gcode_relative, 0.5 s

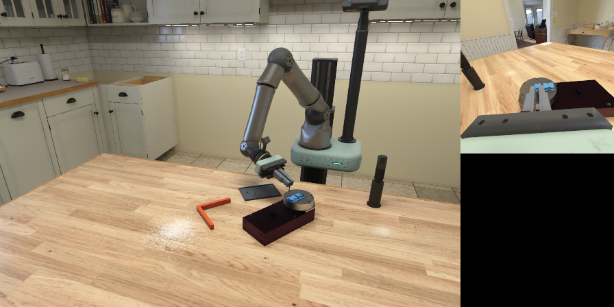R 573 -41 110, 54 79 -28, 82 -57 0, 6. Base. Camera 1518 95 608, -87 -32 -38, -34 94 -2

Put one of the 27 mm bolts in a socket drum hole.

G91 G1 X0.8 Y0.3 Z-0.7 A0.4 B0.0 C0.0 S0.0
